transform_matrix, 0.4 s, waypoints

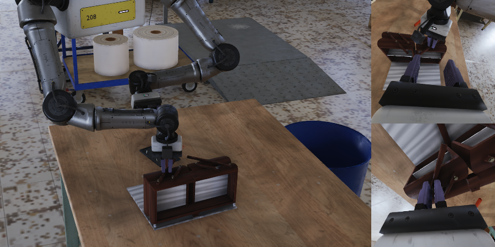R 459 -10 181, 0 0 -100, 53 85 0, 10. L 300 36 274, 90 -25 -36, -27 -96 -1, 54. Base. Camera 1778 -906 1174, -71 52 -46, 58 81 2
right matrix: -0.850 0.527 -0.002 0.459 0.527 0.850 0.003 -0.010 0.003 0.002 -1.000 0.181; gripper: 0.010
left matrix: 0.344 -0.273 0.898 0.300 -0.104 -0.962 -0.253 0.036 0.933 -0.006 -0.359 0.274; gripper: 0.054
base: 0.000 0.000 0.000

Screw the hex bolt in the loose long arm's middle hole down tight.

right matrix: -0.920 -0.392 0.002 0.459 -0.392 0.920 0.001 -0.011 -0.002 0.001 -1.000 0.181
left matrix: 0.344 -0.273 0.899 0.301 -0.103 -0.962 -0.253 0.036 0.933 -0.006 -0.359 0.275
